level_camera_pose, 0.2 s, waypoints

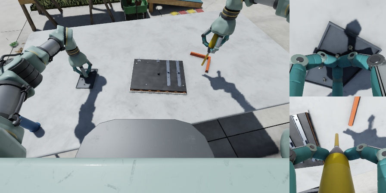R 333 417 531, -1 100 -3, 73 -1 -68, 28, tips 0 -24 131, 19 10 132, -19 10 132. L -352 585 508, 5 99 -9, 55 5 84, 0, tips 0 7 133, 7 -4 133, -6 -4 133. Base. Head 0 59. Camera 1355, 0 86 52, 100 0 0
R583604383499600497573499432028t500500500i500500500m500500500 L412646377505599491555505584000t500500500i500500500m500500500 B500500500 E500500

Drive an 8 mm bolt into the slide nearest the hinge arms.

R548594370486599496583509445013t499521485i478486481m527484476 L423629373519598495574489567000t500496497i495504496m505504496 B500500499
